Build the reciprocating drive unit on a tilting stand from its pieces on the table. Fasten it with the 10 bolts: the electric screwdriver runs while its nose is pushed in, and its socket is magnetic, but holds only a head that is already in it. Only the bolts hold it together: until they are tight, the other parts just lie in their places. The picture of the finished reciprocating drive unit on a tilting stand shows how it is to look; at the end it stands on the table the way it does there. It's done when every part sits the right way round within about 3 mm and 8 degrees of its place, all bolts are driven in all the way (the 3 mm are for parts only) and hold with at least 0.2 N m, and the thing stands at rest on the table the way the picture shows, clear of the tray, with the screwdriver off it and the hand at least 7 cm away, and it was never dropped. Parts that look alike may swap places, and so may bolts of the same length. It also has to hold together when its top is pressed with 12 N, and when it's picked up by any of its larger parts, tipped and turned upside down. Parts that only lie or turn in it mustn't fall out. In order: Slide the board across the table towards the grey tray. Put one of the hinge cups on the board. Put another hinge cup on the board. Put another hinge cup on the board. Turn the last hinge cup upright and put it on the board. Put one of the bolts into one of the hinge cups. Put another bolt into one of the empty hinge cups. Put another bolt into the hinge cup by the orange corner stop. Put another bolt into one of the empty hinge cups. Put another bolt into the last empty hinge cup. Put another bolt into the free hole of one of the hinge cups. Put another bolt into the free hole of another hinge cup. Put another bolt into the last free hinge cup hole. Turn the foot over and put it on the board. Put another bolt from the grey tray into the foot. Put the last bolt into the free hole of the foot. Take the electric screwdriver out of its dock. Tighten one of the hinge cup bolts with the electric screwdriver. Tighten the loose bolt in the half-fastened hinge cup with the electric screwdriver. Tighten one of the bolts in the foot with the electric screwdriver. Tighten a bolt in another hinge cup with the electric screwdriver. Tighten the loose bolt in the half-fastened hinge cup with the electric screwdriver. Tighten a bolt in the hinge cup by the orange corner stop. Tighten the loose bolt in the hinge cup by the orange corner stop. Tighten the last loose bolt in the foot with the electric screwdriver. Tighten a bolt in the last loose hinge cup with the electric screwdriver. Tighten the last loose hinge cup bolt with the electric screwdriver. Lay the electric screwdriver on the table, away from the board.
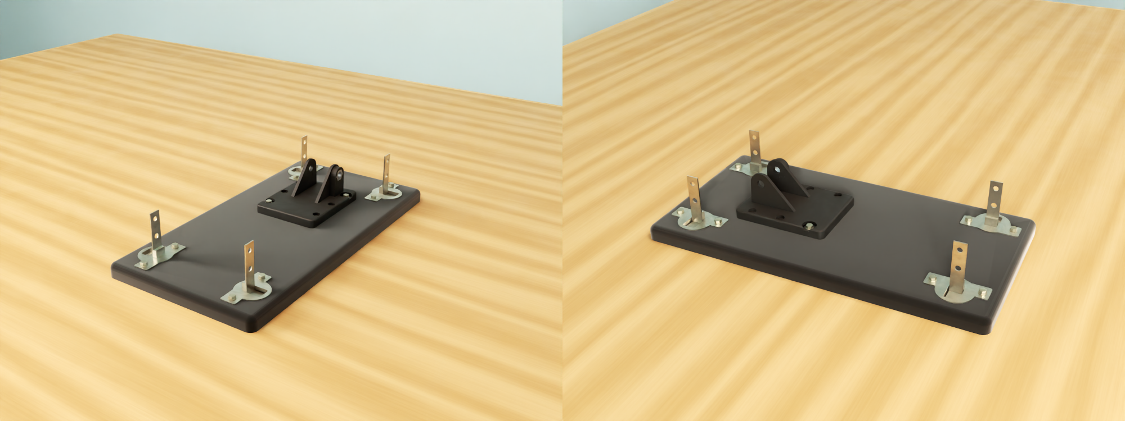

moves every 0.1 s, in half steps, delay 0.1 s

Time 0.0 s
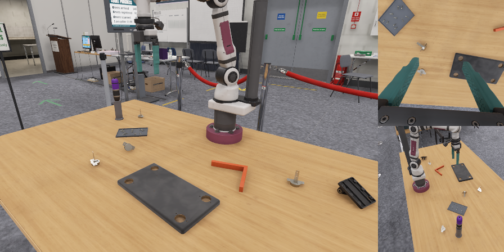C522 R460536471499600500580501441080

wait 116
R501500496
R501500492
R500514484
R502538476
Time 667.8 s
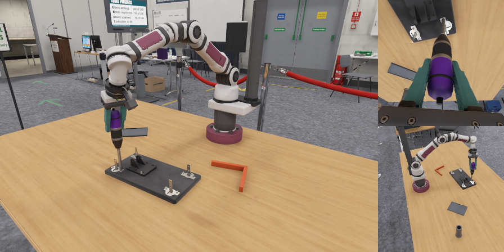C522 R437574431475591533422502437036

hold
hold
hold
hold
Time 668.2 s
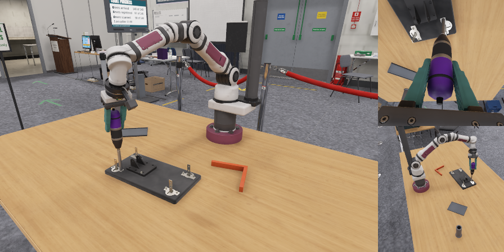C522 R437574431475591533422502437036

hold
hold
hold
hold
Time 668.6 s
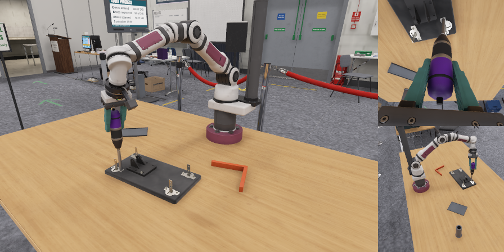C522 R437574431475591533422502437036

hold
hold
hold
hold
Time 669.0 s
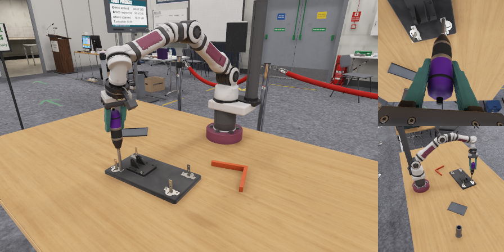C522 R437574431475591533422502437036

hold
hold
hold
hold
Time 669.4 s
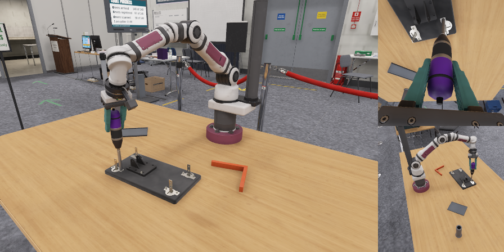C522 R437574431475591533422502437036

hold
hold
hold
hold
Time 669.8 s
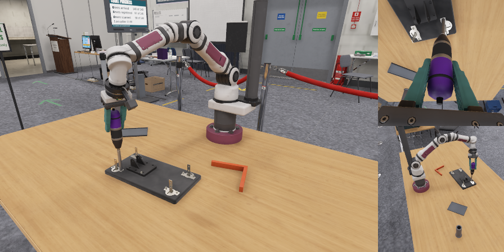C522 R437574431475591533422502437036

hold
hold
hold
R500504500
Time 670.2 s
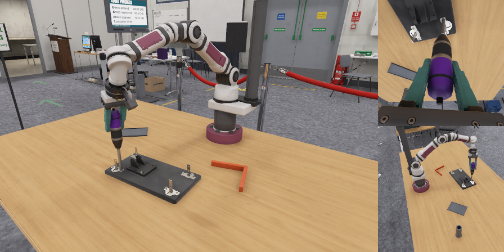C522 R437574431475591533422502437036

R500498500
R502496502
R505498507498500502500
R509500509497500504500
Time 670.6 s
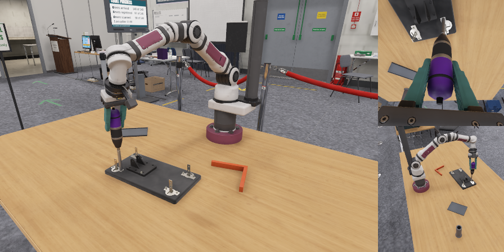C522 R437574431475591533422502437036

R512502514495500505500
R518502517495500507500
R521504519493502509500
R523506522491502509500
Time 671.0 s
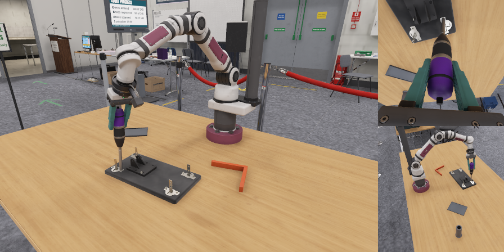C522 R440574433469591528423493437036

R521506523491500509500
R521506523491500509500
R521508521491502509500
R519510521493502509500
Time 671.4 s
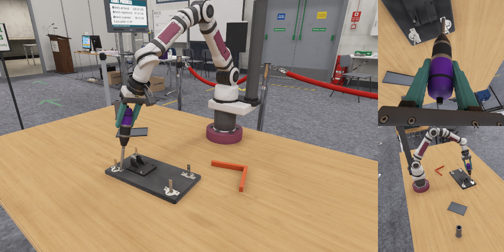C522 R444575437459589518425478438036

R517510519493502509500
R516510516493502507500
R512508512495502505500
R509504507495500503500
